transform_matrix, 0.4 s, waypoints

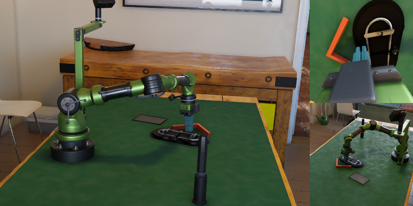R 438 301 792, 8 -2 -100, -32 -95 0, 6. Camera 495 -1532 1449, -11 95 -29, 99 12 3
matrix: 0.946 -0.316 0.078 0.438 -0.315 -0.949 -0.023 0.301 0.081 -0.002 -0.997 0.792; gripper: 0.006

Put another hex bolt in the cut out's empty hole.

matrix: 0.946 -0.316 0.078 0.438 -0.315 -0.949 -0.023 0.301 0.081 -0.002 -0.997 0.786; gripper: 0.000
